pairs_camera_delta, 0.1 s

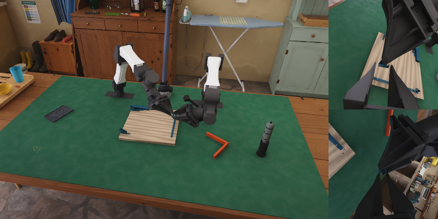R 33 16 1240, 52 85 -13, 67 -49 -56, 15. L 54 28 1242, -84 35 42, 5 -72 70, 31. Camera 916, 0 -82 -58

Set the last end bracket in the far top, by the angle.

R: position x=+0 y=+0 z=+0 grip=-5 | L: position x=+7 y=-4 z=-3 rotation rx=+0.0 ry=+0.2 rz=+0.1
